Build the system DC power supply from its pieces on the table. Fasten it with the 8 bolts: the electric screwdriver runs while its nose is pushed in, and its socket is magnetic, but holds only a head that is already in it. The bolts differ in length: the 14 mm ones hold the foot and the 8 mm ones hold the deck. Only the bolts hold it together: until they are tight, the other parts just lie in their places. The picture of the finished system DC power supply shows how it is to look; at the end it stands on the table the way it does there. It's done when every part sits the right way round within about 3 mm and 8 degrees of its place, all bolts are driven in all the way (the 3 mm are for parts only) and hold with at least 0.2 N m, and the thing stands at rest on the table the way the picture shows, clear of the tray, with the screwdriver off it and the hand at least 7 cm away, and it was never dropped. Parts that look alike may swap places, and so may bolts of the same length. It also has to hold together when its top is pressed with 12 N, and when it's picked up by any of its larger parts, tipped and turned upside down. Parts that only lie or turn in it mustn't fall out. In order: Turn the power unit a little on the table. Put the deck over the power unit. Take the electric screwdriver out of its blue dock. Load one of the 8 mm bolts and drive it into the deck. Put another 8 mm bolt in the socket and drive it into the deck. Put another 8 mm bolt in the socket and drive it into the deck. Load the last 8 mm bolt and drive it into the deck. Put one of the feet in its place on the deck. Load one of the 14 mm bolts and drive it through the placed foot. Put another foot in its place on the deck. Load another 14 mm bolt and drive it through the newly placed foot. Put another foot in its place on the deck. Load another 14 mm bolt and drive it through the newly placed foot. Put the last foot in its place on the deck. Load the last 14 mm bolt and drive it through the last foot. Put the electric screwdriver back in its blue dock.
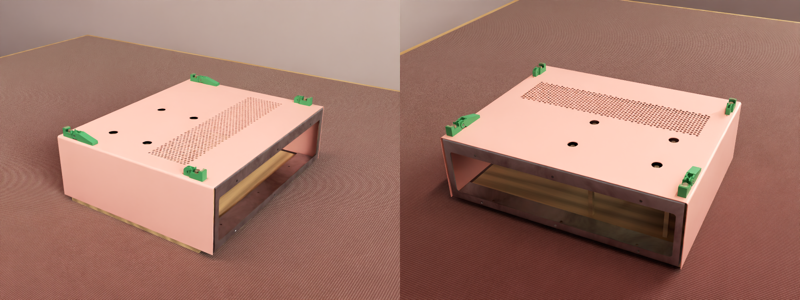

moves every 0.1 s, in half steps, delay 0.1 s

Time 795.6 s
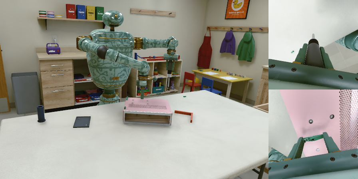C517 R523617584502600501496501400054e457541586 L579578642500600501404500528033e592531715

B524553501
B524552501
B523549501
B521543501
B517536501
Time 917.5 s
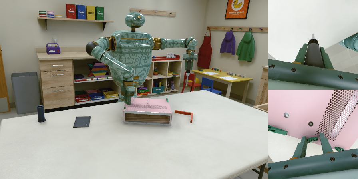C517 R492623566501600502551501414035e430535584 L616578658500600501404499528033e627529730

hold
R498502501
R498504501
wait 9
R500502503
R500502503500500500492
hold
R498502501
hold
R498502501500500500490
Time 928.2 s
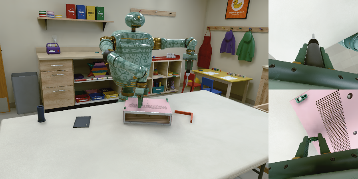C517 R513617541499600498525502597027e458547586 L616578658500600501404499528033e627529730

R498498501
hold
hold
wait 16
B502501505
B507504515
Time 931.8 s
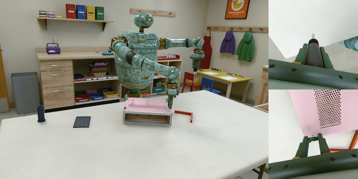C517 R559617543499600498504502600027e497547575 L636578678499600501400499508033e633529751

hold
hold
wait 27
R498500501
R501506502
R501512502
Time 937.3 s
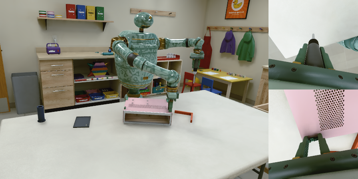C517 R560623543499600499504501600027e500550577 L636578678500600501400499508033e633529751

R500504497
R500504497
R500506497
R499508498
hold
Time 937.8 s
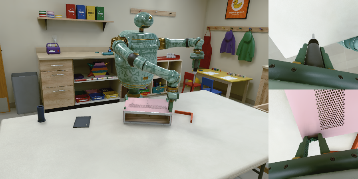C517 R561623543499600499504501600027e501550578 L636578678500600501400499508033e633529751

R499508498
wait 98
R499506498
R499502498
R499500498
R499498498
R496498498
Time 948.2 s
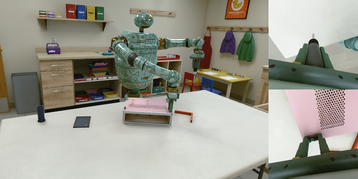C517 R561623543499600499504501600027e500550578 L636578678499600501400499508033e633529751

R497500500
R497502500
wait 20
R498500501
hold
hold
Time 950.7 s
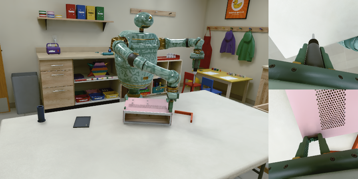C517 R560623542499600499504501600027e500550577 L636578678499600501400499508033e633529751

R498502501
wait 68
R498500501
hold
hold
R498500501500500500515
R498500501500500500509
hold
hold
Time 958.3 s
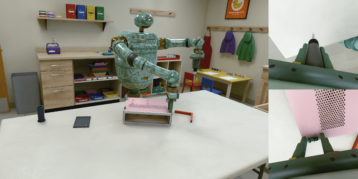C517 R560623543499600499504501600036e500550577 L636578678499600501400499508033e633529751

R498496501
R497494500
R497490500
R494484499
R487478499500502500500
R473478497500506500500
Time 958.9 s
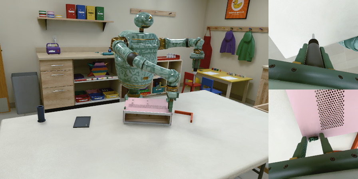C517 R560620542499600499504501600036e497548576 L636578678499600501400499508033e633529751

R456480495500512500500
R438482493500518500500
R420486492500522500500
R402492487503526500500
R392496484503528500496
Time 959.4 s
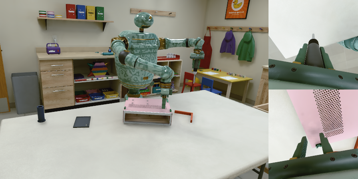C517 R544616541499600498519502598036e477545569 L636578678499600501400499508033e633529751

R391498483501528502500
R394498483500528500496
R392496484500530500500
R391496486501530502495
R392498484501528502500
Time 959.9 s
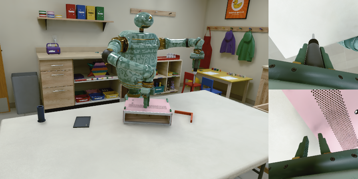C517 R516615536499600499544502590023e452544570 L636578678499600501400499508033e633529751

R395498485501528502495
R397498484500528500500
R398498485500528500495
R399502487500528500500
R397510488500528500497
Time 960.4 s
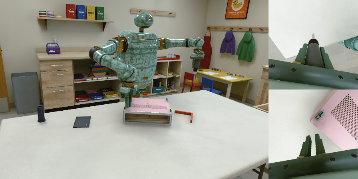C517 R489615532498600499566502575013e432542576 L636578678499600501400499508033e633529751

R397520488501528502500
R399528487501528502500
R402538487500526500500
R402544487500526500500
R406544489500526500500
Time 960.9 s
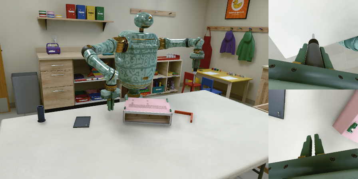C517 R463622528498600500582501557009e421541582 L636578678499600501400499508033e633529751

R409544490498526501500
R409548487498524501500
R411550486500524500500
R422546488499522498500
R435540493498516501500
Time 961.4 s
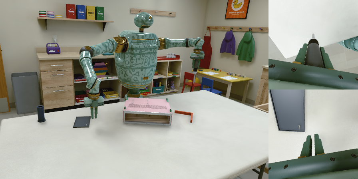C517 R439635525498600501593501536009e420545584 L636578678499600501400499508033e633529751

R456532495498510501500
R476526498498506501500
R489516498
R497508500
R500502500500500500500
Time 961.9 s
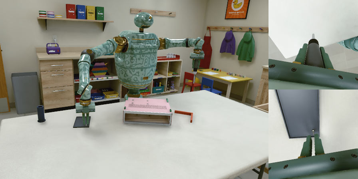C517 R430642524498600500596502529009e422548583 L636578678499600501400499508033e633529751

hold
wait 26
R500500503
R497502510
R496502518500502500500
R496504525
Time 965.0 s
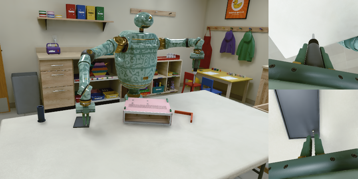C517 R430643525498600500596502529009e421548584 L636578678499600501400499508033e633529751

R497506527500502500500
R499510518500502500500
R500514510
R500512503
R500508500
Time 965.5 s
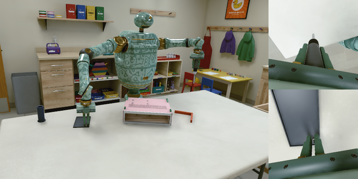C517 R430646530498600500596502527009e419547585 L636578678499600501400499508033e633529751

R500504500
hold
hold
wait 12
R498500501500500500497
hold
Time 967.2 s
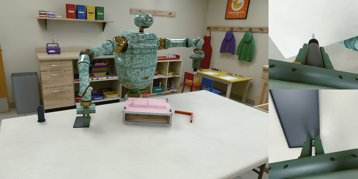C517 R430646530498600500596502527007e419548585 L636578678499600501400499508033e633529751

hold
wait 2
R495498504
R492496506
R489498508
R489498508500500500503
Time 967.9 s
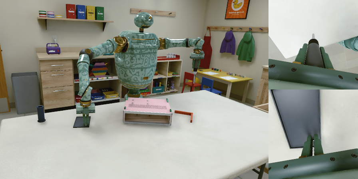C517 R429646530498600500596502527006e418547586 L636578678499600501400499508033e633529751

hold
hold
R502494499
R502488496
R504482485
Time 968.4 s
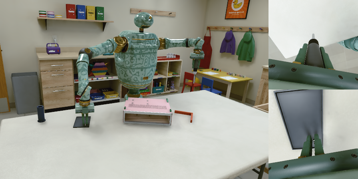C517 R428645531498600501596502527008e417546586 L636578678499600501400499508033e633529751

R505482476
R508486474
R506488478
R503494488
hold
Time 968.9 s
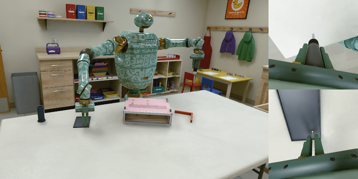C517 R430642525498600501596502527008e420547584 L636578678499600501400499508033e633529751

R498500501499500498500
hold
hold
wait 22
R498502501500502500500
R498506501500506500500e508498494
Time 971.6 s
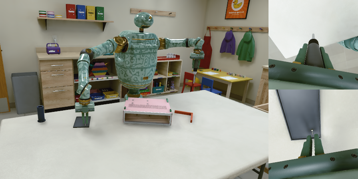C517 R430642525498600500596501527008e420547585 L636578678499600501400499508033e633529751

R497514502500510500500
R498516504500510500500
R497518507501508502500
R500514503500504500500
R498512501
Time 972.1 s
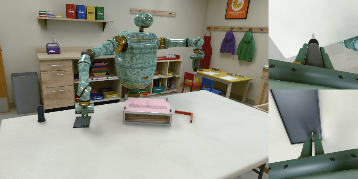C517 R429646526498600501598502520008e422549584 L636578678499600501400499508033e633529751

hold
R498502501
hold
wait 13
R498502501500500500497
hold
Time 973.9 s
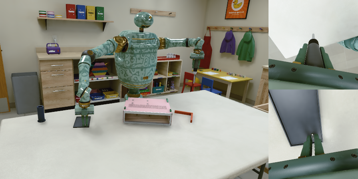C517 R429647526499600501598501520002e422549584 L636578678499600501400499508033e633529751

hold
hold
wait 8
R500502500500500500497
hold
hold
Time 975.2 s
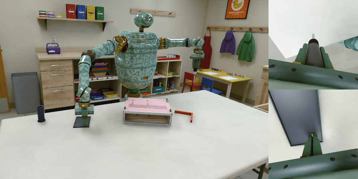C517 R429647526499600501598501520002e422549584 L636578678499600501400499508033e633529751

R498502501500500500505
hold
hold
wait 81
R500498500 L494496495
R500490500 L485494486
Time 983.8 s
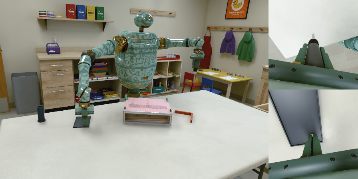C517 R429647526498600501598501520002e422549584 L636578678499600501400499508033e633529750

R507480503502494499500 L470490470
R513470508502486496500 L457488455
R527466517504472492500 L445486441
R542464524506456488500 L439484436
R554466533508444484500 L435484434
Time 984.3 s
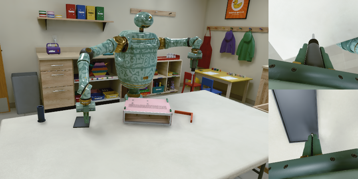C517 R433640529502600502594497535002e418544585 L626576667500600501400500508033e636526737

R560466538509434481500 L435486434
R562466541508430480500 L435486434
R565466542505430476500 L436484433
R565468539504430475500 L436484433
R565466539503430473500 L435486431
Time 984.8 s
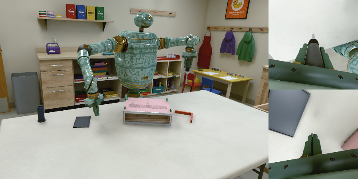C517 R449631539515598513555481581002e415540587 L609572649500600501400500508033e636520713

R564464537499432471500 L435488431
R564462537498434470500 L435486434
R566462536496434468500 L433484432
R566462536494434465500 L431484429
R566464536491436464500 L431484429
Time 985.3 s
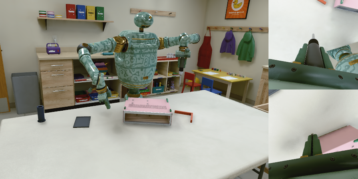C517 R465622548529593524492477597002e415539588 L591569631500600501400499508033e628515690

R567466538490438463500 L432482431
R567470541487438462500 L433482432
R565474542486440461500 L436484433
R565478542485442459500 L444484440
R567482541483442456500 L450484448
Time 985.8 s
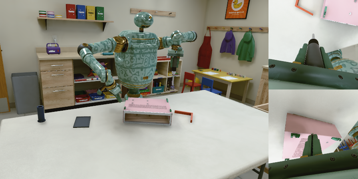C517 R482614558542584535436500577002e416540586 L573566613500600502400499508033e613511670

R569486537481444454500 L462486461
R569488534480446455500 L475490476
R567488535478448452500 L489494488
R563488539476450450500e518510487
R561488540475452452500 L500496500
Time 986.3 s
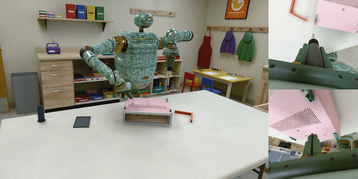C517 R500612567554571545416544533002e421544583 L566564605499600501400499508033e607510665

R563486539474454450500
R564488540472456448500
R564486540471458447500
R563484539470460445500
R563484536469464444500
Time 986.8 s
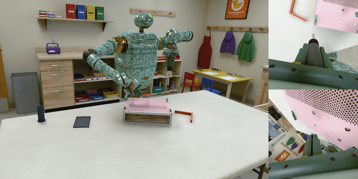C517 R518609576563556554442580485002e428549580 L566564605499600501400499508033e607510665

R560484535469466444500
R560484538466468443500
R561484537466470443500
R563484536465472441500
R563488536464474440500
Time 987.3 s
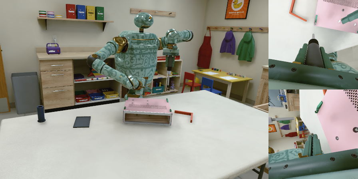C517 R535605585570538560497586449002e435558579 L566564605499600501400499508033e607510665

R563492536464476440500
R563498536464480440500
R561504537464482440500
R560510535463486438500
R559516534461488439500
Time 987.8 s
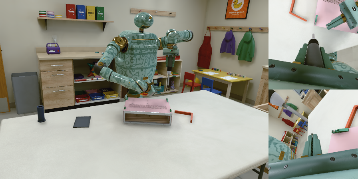C517 R552604595573519565550551430002e447573581 L566564605499600501400499508033e607510665

R556518533464492444500
R550518531468494449500
R538514525475496462500
R523508518484496475500
R511504509492498489500
